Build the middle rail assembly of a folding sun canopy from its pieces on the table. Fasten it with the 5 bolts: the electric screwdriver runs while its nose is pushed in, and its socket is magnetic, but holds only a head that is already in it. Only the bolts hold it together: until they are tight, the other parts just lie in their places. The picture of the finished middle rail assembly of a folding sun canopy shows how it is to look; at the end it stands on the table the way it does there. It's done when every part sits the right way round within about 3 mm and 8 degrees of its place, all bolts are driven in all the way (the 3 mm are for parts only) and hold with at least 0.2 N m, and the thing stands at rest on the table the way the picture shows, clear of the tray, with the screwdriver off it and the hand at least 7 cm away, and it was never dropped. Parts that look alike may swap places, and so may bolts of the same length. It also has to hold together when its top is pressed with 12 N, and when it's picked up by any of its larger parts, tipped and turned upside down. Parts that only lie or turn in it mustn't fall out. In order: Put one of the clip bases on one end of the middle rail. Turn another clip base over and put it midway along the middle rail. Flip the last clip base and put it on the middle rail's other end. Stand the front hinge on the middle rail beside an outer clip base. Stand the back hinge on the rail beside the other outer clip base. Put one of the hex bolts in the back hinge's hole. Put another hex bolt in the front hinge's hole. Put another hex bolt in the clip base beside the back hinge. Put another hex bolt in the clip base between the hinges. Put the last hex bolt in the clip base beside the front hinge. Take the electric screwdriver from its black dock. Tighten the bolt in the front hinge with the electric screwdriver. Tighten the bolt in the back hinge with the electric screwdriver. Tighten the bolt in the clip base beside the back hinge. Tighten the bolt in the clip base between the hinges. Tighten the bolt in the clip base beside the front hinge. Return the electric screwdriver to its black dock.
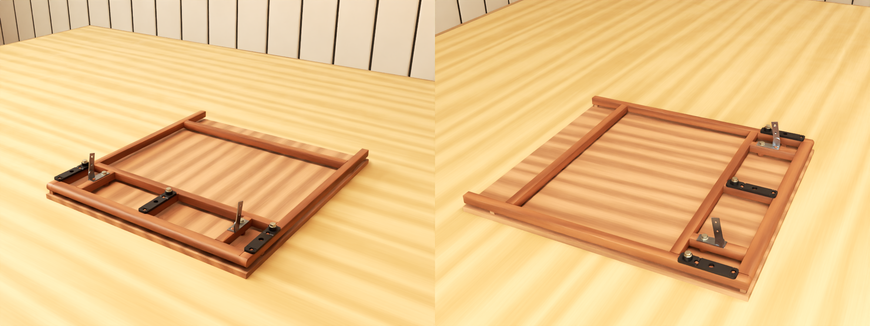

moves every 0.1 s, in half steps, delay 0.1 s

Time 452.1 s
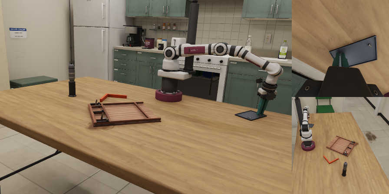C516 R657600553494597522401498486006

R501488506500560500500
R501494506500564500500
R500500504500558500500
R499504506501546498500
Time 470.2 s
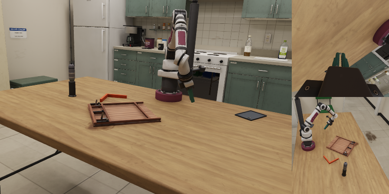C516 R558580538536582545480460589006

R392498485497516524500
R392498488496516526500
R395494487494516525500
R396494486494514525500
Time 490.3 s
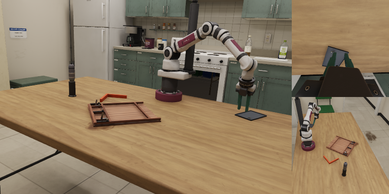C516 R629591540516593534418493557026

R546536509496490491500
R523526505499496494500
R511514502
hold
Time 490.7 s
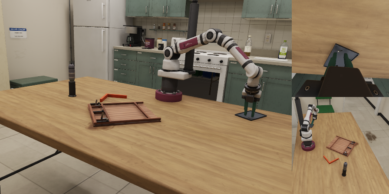C516 R637598542518592535414498551023

hold
hold
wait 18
R500502500
R499506497
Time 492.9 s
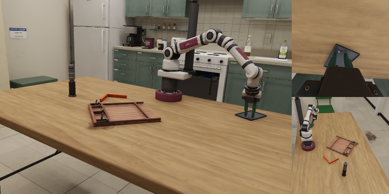C516 R637599542519592534414498551023

R499508497
R498506499
R500506500
R500506500500502500500
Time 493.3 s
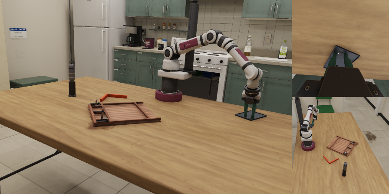C516 R637600542519592534414498551023

R500504500500502500495
hold
hold
hold
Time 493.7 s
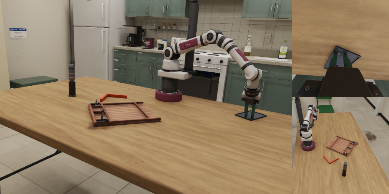C516 R637601542519592534415499552018

R499504502500500500482
hold
hold
hold
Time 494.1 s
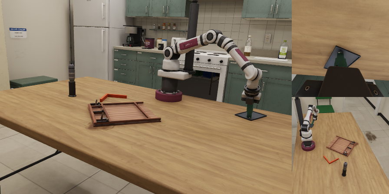C516 R637601542520592534415499552000

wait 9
R499504502500500500523
hold
hold
hold
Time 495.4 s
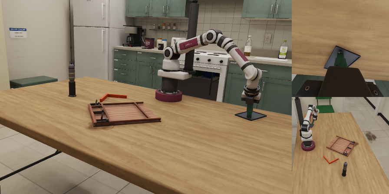C516 R637601542520592534415499552000

hold
hold
hold
hold
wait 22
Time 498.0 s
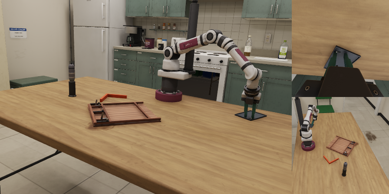C516 R637601542520592534415499552023

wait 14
R499502502500500500503
R499490502500498500500
R500474500499498502505
R500462500
R500462500500498500500
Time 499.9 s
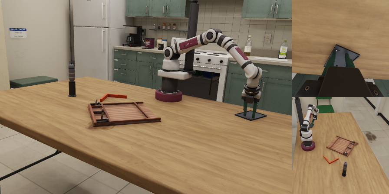C516 R637598542519592534414499551030

R500476500
hold
hold
hold
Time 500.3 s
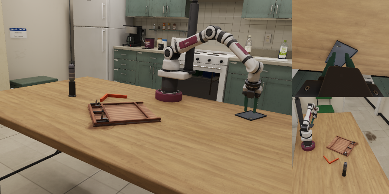C516 R637593542519592534414499551030

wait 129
R500496500500498500500
R499492497498494499496
R499492497491478499500
R501496498484462500496
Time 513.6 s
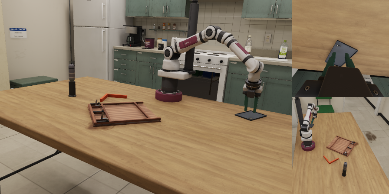C516 R637592541518592534413500549027

R499502497479448499500
R499506494477438500495
R500510493475434499500
R502512492475432499496
